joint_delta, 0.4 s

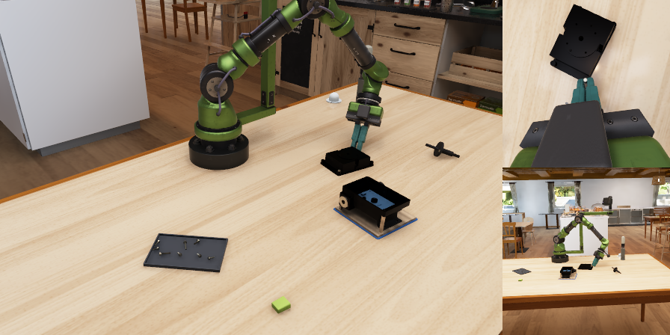R joints -55 45 12 93 -57 83 127, 247 309 20, 18 -50 -85, -92 -39 3, 6. Camera 875 -647 553, -66 58 -48, 66 75 0

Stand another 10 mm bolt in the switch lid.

R500501499498502502501506
